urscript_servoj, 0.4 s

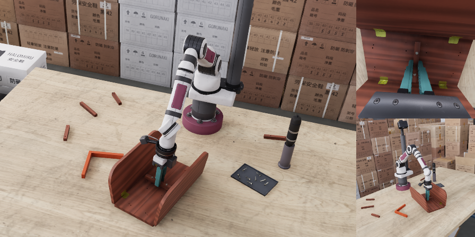R joints 5 47 93 -21 48 -84, 438 -61 39, -2 -9 -100, -96 29 -1, 12. Camera 1606 226 1195, -79 -16 -59, -25 97 7
servoj([0.0863, 0.8145, 1.6187, -0.3665, 0.8430, -1.4723])
rq_move(217)

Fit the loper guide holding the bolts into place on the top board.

servoj([0.0863, 0.8280, 1.6016, -0.3671, 0.8565, -1.4885])
rq_move(255)
